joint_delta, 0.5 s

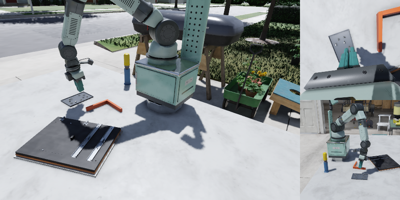R joints 37 49 -8 112 -18 24 -18, 279 -354 83, -21 -12 -97, 11 98 -14, 6. Camera 778 489 527, -70 -53 -48, -61 79 3

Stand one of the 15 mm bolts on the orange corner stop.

R547452533616684340673498
